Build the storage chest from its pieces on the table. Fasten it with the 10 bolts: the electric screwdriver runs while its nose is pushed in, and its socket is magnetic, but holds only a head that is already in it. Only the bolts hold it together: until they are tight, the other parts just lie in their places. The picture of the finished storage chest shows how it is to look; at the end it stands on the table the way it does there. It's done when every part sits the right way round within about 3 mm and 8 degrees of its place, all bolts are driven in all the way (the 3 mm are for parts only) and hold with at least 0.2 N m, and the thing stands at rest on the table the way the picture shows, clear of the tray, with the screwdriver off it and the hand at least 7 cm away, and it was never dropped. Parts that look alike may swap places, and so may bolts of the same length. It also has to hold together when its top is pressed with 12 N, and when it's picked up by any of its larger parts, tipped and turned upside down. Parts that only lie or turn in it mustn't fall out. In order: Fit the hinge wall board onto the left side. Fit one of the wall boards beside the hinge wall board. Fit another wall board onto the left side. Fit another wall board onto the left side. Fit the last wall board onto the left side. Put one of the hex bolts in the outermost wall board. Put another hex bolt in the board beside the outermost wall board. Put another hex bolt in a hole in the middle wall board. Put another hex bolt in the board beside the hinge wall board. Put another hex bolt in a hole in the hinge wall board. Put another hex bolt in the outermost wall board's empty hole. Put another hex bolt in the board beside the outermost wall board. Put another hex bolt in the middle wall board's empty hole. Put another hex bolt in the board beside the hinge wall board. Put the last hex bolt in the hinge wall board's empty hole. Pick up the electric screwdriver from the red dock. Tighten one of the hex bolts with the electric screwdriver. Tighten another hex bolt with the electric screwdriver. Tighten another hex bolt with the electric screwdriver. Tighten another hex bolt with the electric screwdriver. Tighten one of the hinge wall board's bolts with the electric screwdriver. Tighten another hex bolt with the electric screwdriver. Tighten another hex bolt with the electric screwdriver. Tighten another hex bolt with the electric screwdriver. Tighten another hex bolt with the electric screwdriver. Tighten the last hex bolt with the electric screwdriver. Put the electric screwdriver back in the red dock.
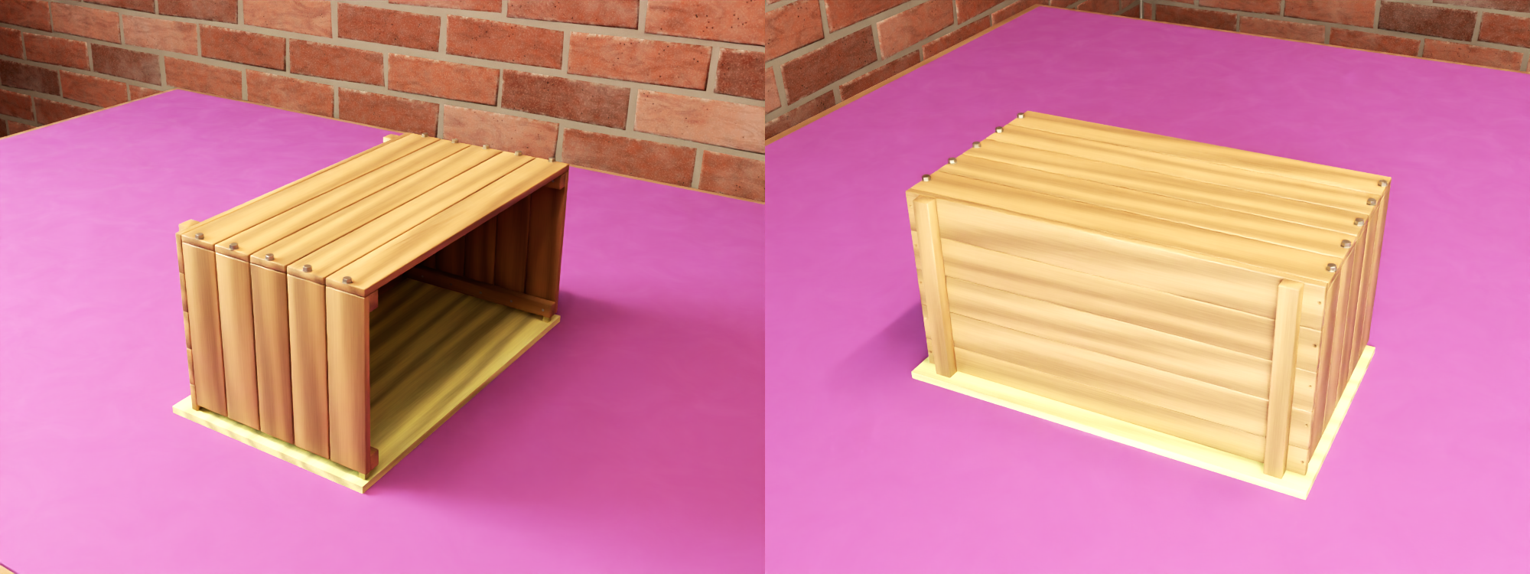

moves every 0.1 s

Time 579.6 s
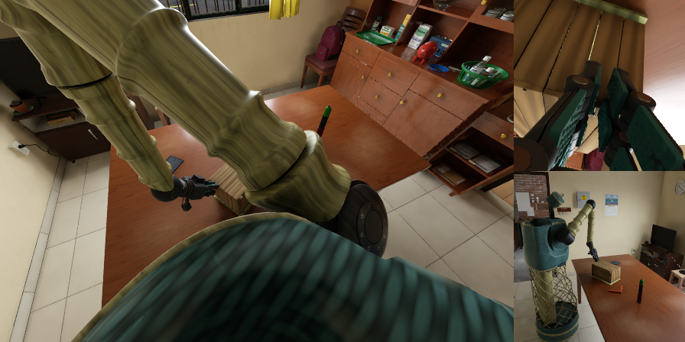C555 R453665341535581547420500560021e439498319 E450554

hold
hold
hold
hold
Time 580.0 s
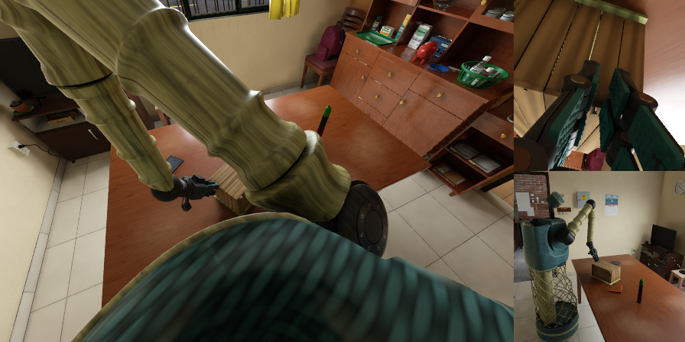C555 R453665341535581547420500560013e439498319 E450554

hold
hold
hold
hold
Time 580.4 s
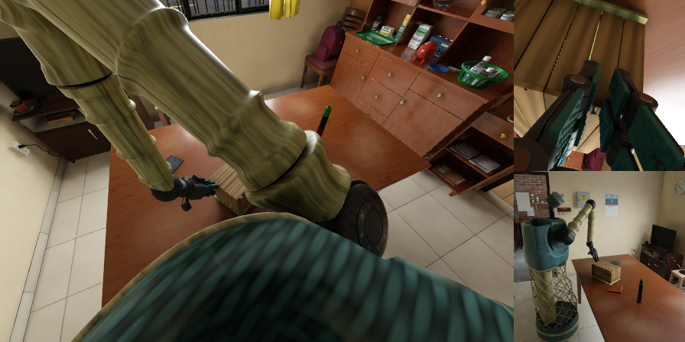C555 R453665342535581547420500560013e439498319 E450554

hold
hold
hold
hold
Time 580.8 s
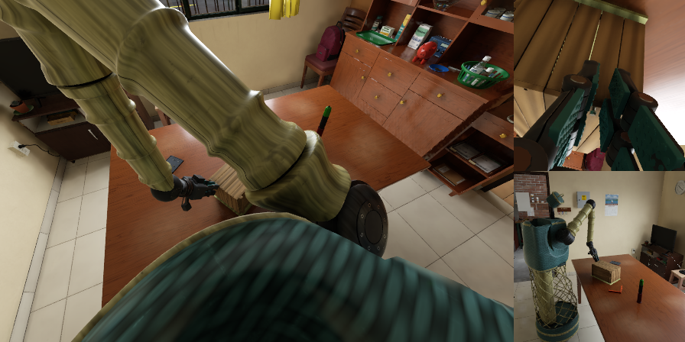C555 R453665342535581547420500560013e439498319 E450554

hold
hold
hold
hold
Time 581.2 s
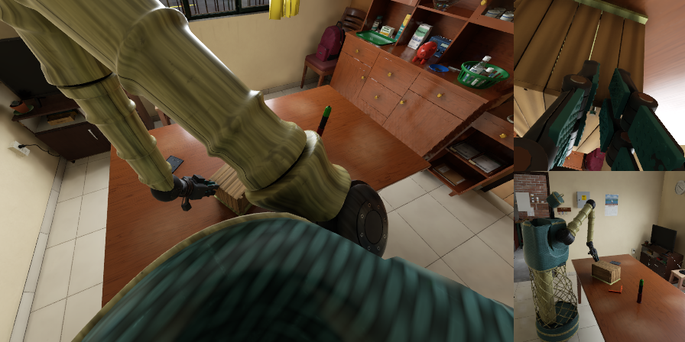C555 R453665342535581547420500560013e439498319 E450554

hold
hold
hold
hold
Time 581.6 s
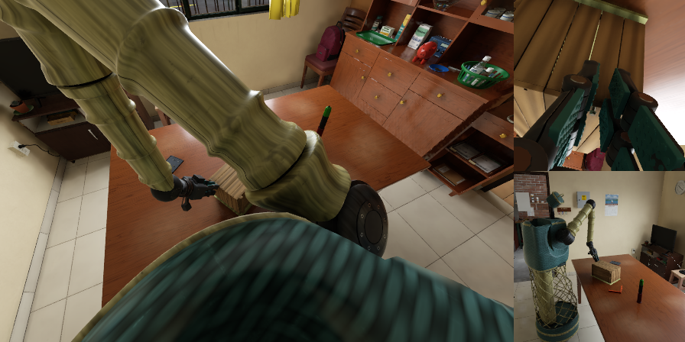C555 R453665342535581547420500560013e439498319 E450554

hold
hold
hold
hold
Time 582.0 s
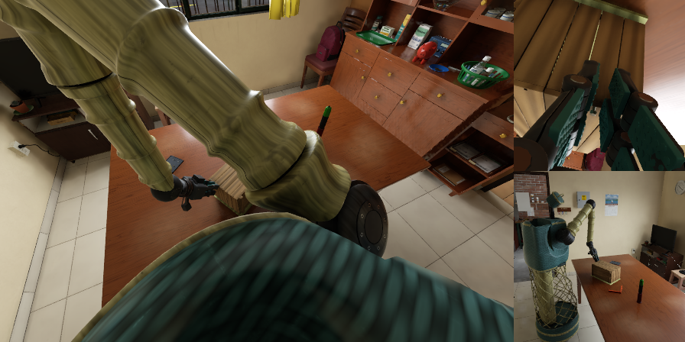C555 R453665342535581547420500560013e439498319 E450554

hold
hold
hold
hold
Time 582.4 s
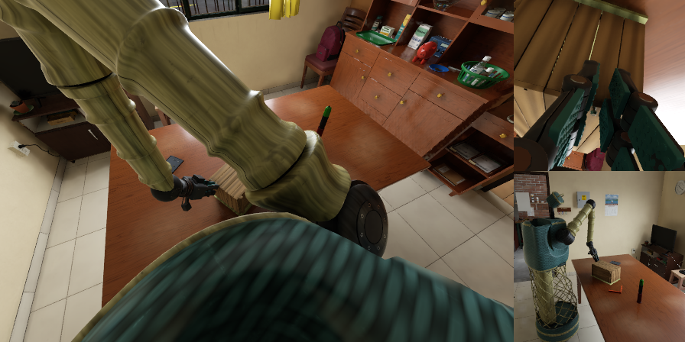C555 R453665342535581547420500560013e439498319 E450554

hold
hold
hold
hold
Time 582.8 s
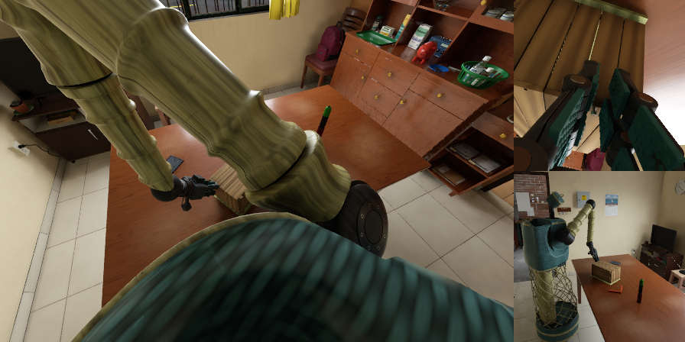C555 R453665342535581547420500560013e439498319 E450554

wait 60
R500499500
R498496499499500501500
R495492501498499501500
R490488506496497503500
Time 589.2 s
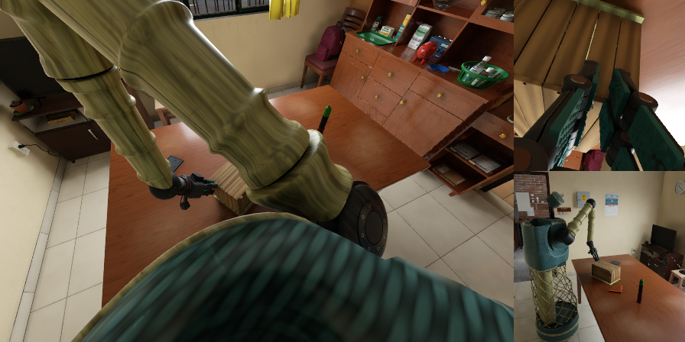C555 R452664342534582546420500560013e441496320 E450554

R483487511494496505500
R477487516491494506500e536483530
R474489521489492507500
R472492526487492508500
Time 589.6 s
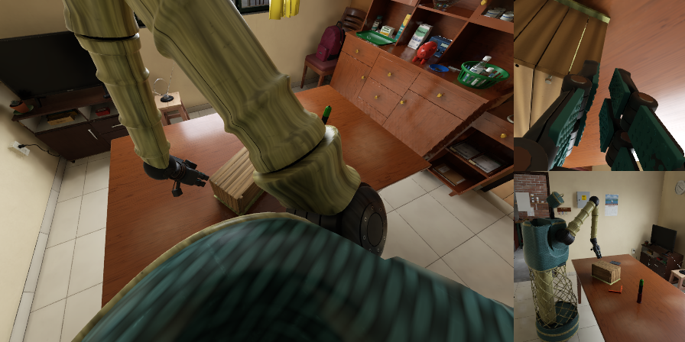C555 R442658349522591536414500551013e455489331 E450554

R471494528486492508500e550499555
R470496528486491507500
R470497528486491507500e555516560
R471497529486491507500
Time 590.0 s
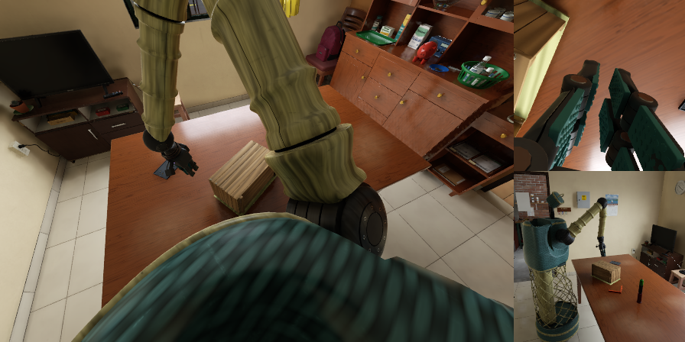C555 R430656360510597520409501541013e477492356 E450554

R471496530486491507500
R470498531485491506500e553542557
R470500531485491506500
R472503531485492505500
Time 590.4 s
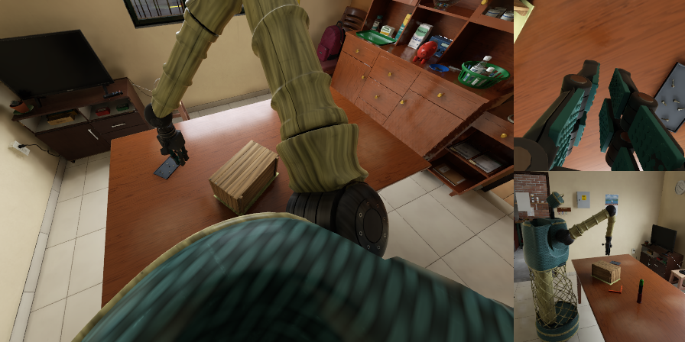C555 R415655375500600496404501527013e498509379 E450554

R473507531485492505500
R474513530485491504500
R474519528485491504500
R475524524484491503500
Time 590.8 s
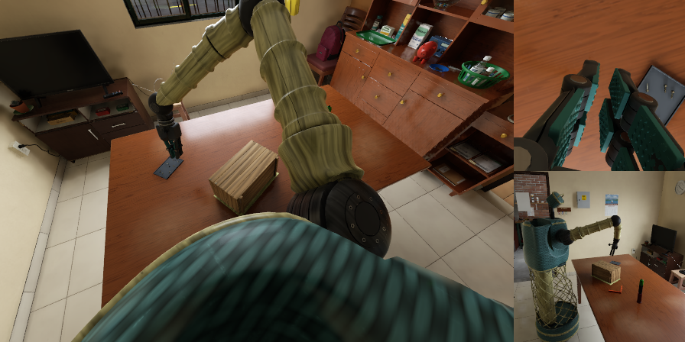C555 R405659386497597476401501516013e504533393 E450554

R476527522484491503500e488562514
R477530521485492502500
R478533522485492502500
R480534521484492501500
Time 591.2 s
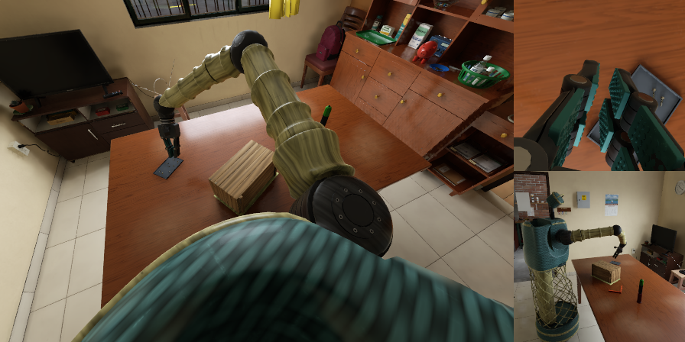C555 R395673398500587451400500501013e496558396 E450554

R482534520485492500500
R483532518487492500500
R484530515489493500500
R487527510491494499500
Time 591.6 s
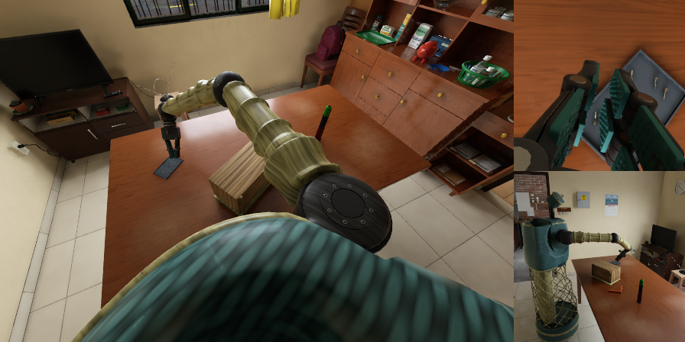C555 R388686406507575435401500490013e478584390 E450554

R491524506493496499500
R494519503495497499500
R496513501
R497507498500499500500
